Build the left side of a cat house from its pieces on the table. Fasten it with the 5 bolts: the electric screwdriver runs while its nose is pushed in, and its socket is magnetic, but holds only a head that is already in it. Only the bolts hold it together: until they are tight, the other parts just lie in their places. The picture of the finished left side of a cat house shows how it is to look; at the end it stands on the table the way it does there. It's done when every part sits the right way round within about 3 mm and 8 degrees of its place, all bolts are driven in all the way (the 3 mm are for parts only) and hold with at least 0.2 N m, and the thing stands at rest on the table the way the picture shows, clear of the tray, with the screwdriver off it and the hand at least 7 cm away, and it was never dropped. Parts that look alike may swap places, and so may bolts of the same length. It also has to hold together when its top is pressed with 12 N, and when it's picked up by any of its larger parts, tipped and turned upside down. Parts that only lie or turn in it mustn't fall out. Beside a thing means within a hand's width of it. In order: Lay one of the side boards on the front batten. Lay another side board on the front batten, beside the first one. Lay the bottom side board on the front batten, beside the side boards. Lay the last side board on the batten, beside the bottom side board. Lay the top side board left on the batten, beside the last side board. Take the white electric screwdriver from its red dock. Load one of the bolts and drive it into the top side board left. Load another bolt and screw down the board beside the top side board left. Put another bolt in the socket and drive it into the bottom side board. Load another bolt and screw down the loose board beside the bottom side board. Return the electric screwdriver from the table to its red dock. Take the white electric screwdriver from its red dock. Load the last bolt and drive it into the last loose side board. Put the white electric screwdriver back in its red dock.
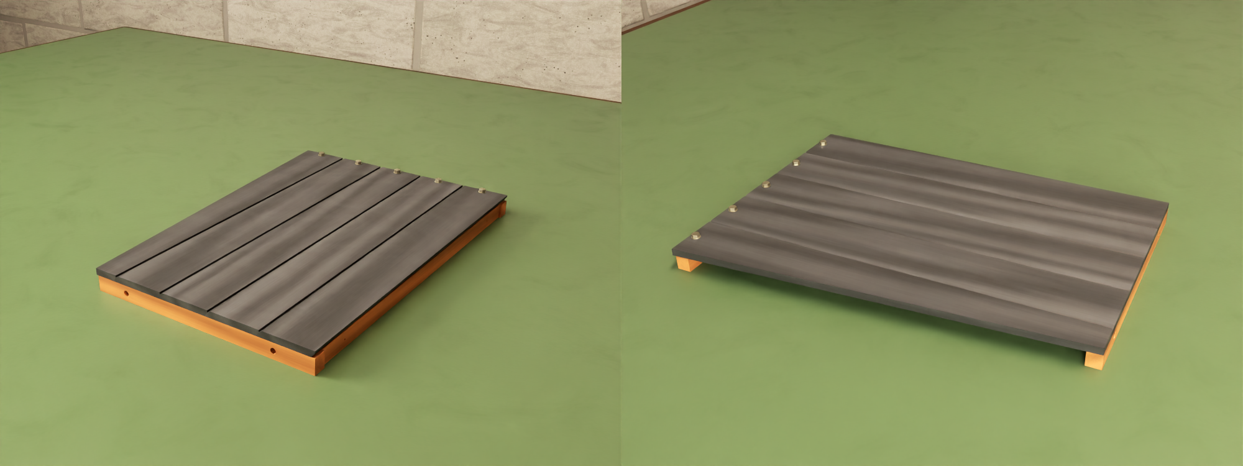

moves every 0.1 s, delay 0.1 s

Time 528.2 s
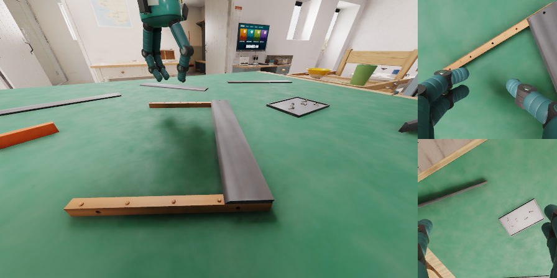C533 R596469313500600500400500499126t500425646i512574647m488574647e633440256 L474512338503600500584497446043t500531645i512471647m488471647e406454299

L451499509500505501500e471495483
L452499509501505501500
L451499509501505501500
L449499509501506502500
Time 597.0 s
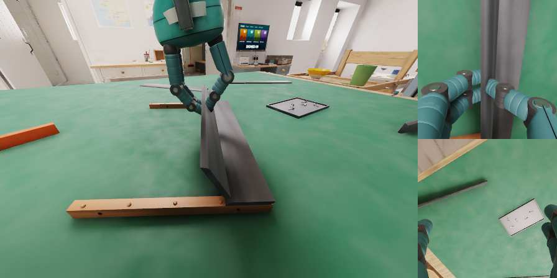C533 R596469313500600500400500499126t500425646i512574647m488574647e633440256 L500520308519598501598481501000t500504642i512494646m488494645e414458302

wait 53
L500501500
L500503499
L500504499501501500500
L500503500
L500502500500500500500
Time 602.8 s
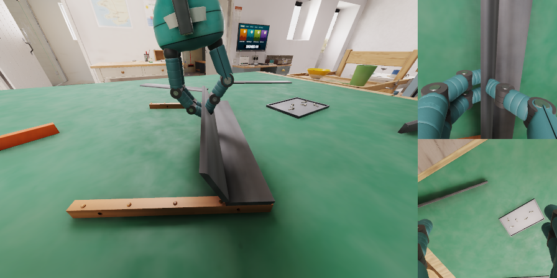C533 R596469313500600500400500499126t500425646i512574647m488574647e633440256 L500521307519598502598481500000t500504642i512494646m488494645e414459302

hold
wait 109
Li500510496
hold
hold
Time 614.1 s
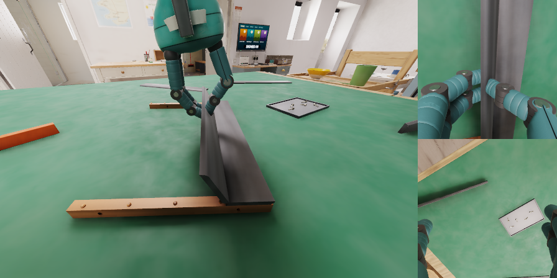C533 R596469313500600500400500499126t500425646i512574647m488574647e633440256 L500521307519598502598481500000t500504642i512494646m488494645e414459302

L499500500500500499500
L498501500500500494500t500491496i500511495m500510496
L496502500500500489500
L494503500501500487500m500511495
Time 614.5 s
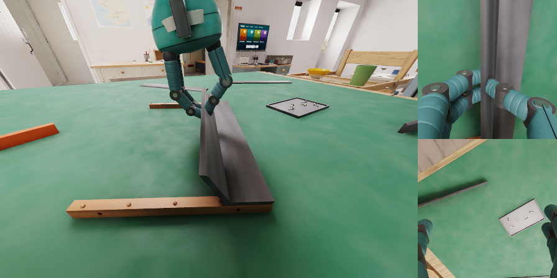C533 R596469313500600500400500499126t500425646i512574647m488574647e633440255 L500522307525597502597475500000t500504642i512493647m488493646e409461300

L495504500501500487500t500490496
L496504500500500487500
L496504500500500486500t500490495e474509484
L496504500501500486500
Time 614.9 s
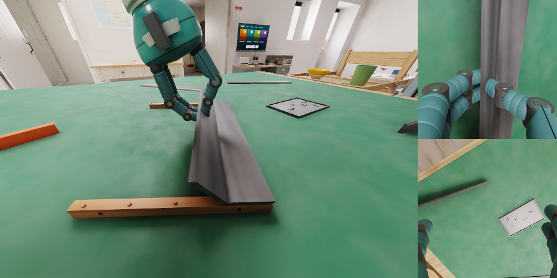C533 R596469313500600500400500499126t500425646i512574647m488574647e633440256 L498523308544590503590456500000t500504643i512493647m488494646e397466294

L496504499500500488500t500493496i500508496m500508496
L498502500498499494500t500498499i500502499m500502499
L499499500497498500500t500503501i500497500m500498500
L500497500498499503500t500505501i500496500m500496500
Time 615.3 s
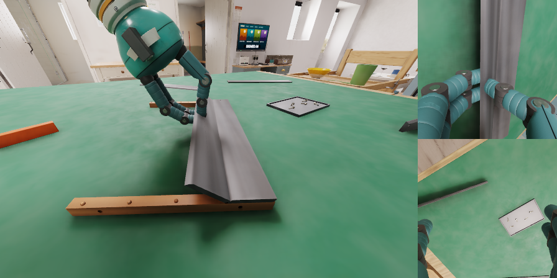C533 R596468313500600501400500499126t500425646i512574647m488574647e633440256 L497523308555583502583445502000t500504643i512492647m488492646e392467290

L500498500499500503500t500501501i500499500m500499500
L499498501500500503500t500502500i500499500m500499500
L498498501500500504500t500506501i500495500m500496500
L498500500500500504500t500511501i500492500m500492500
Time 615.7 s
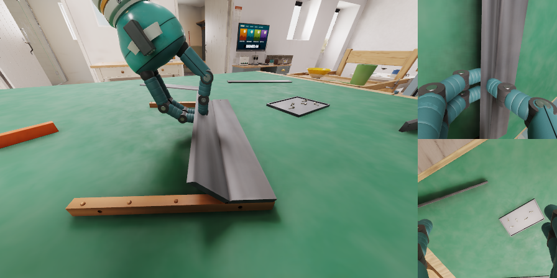C533 R596468313500600500400500499126t500425646i512574647m488574647e633440256 L496522308551586502586449503001t500507644i512489647m488490647e394465291

L498503500500500505500t500507501i500496500m500496500
L498503500500500505500t500509501i500493500m500493500
L499504500500500505500i500496500
L500505500500500505500t500508501i500493500m500493500
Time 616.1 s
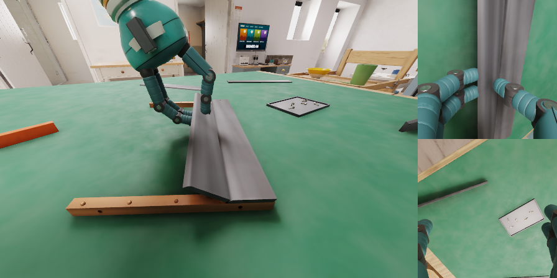C533 R596468313500600500400500499126t500425646i512574647m488574647e633440256 L495523308545589502589455503018t500518645i512482647m488483647e396465293

L500505500500500505500t500505500i500496499m500496500
L500504500500500504500t500505500i500495499m500495500
L500504500500500504500i500497500
L501503500
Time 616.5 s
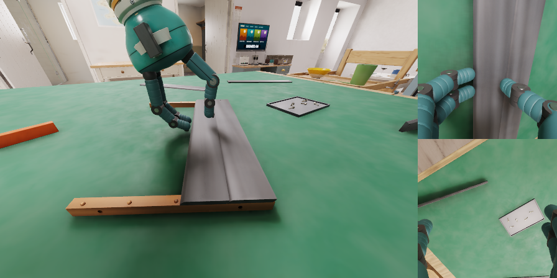C533 R596468313500600500400500499126t500425646i512574647m488574647e633440256 L495525308539592502592461503031t500525645i512476646m488477647e399465295

L503501499t500501500
L503500500
L503499500
hold
